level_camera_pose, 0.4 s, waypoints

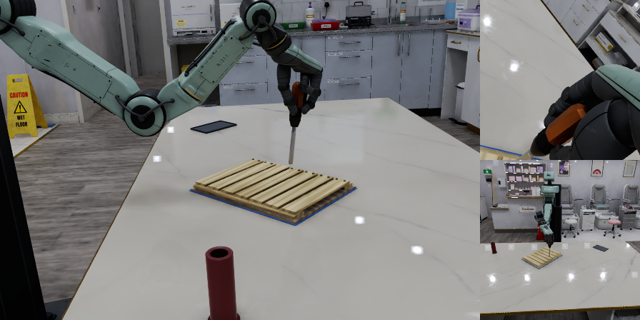R 130 257 1163, -1 100 1, 85 0 52, 13, tips 13 40 147, 36 75 151, 8 70 149, -13 52 67. Base. Camera 445, -2 32 95, 100 5 0
R533564541499600501585500552013t500500500i500500500m500500500r500500500 B500500500

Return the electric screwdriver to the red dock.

R532564541499600501585500552000t514534486i490470486m500496499
